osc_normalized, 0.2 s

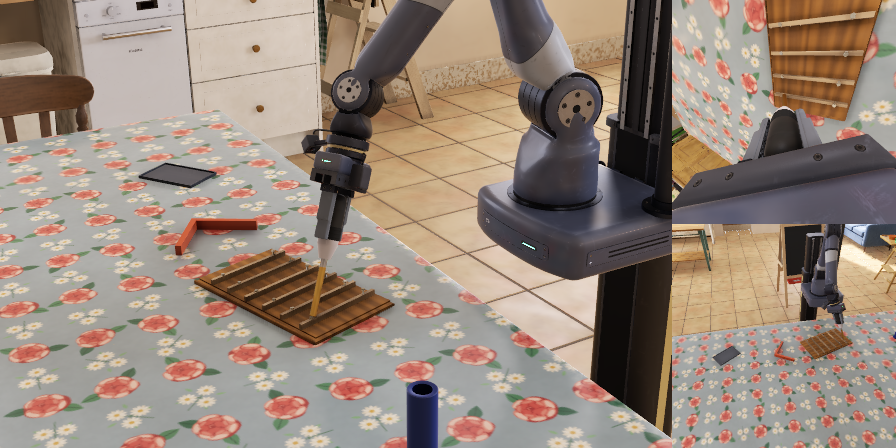R 493 -13 140, 38 25 -89, -74 -50 -46, 36. Base. Camera 1099 1286 773, -39 -83 -40, -90 44 -3

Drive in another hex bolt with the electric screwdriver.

[-0.042, -0.004, 0.068, -0.044, 0.074, -0.017, 1.00, 0.000, 0.000, 0.000]
